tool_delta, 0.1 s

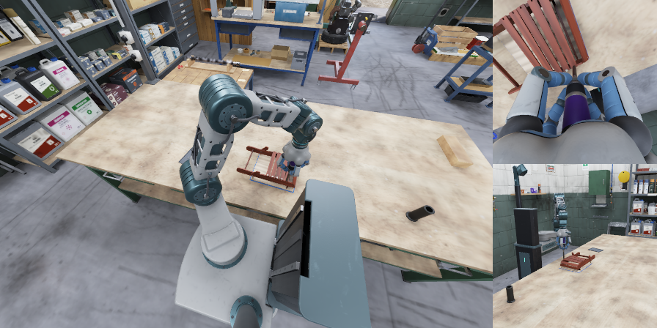R 198 600 412, 3 100 -1, 5 -1 -100, 20, tips 0 -20 155, 20 0 156, 0 19 155, -20 0 154. Base. Head -75 54. Camera 774, 0 81 59, 100 0 0

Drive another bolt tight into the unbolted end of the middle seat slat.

R500500500500500500485t500526484i463489473m500473483r537490473 B500500500
